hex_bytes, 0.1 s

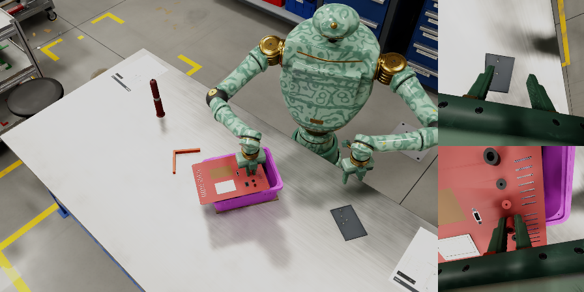R 53 1344 985, 1 100 0, 97 -1 22, 14. L 455 1349 939, 0 100 0, 98 0 20, 56. Base. Camera 1521, -4 76 64, 100 6 0

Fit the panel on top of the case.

83B84A801800800800F148008008008008008007E3800800800
